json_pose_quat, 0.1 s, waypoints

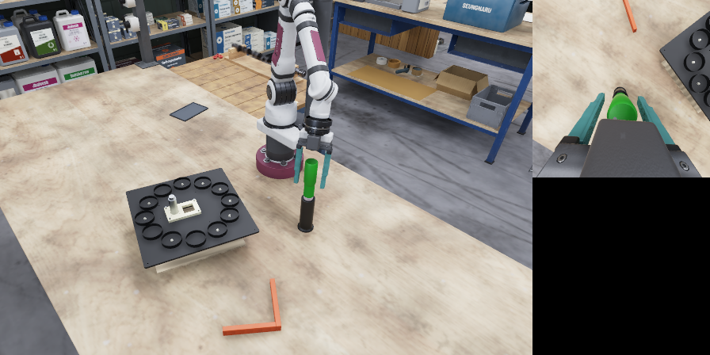R 165 281 177, 24 14 -96, 49 -87 0, 60. Camera 798 796 810, -54 -58 -61, -74 67 1
{"arm": {"position": [0.165, 0.281, 0.177], "rotation": [0.037, -0.958, -0.250, -0.137], "gripper": 0.060}}

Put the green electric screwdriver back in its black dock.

{"arm": {"position": [0.165, 0.280, 0.179], "rotation": [0.035, -0.957, -0.251, -0.139]}}
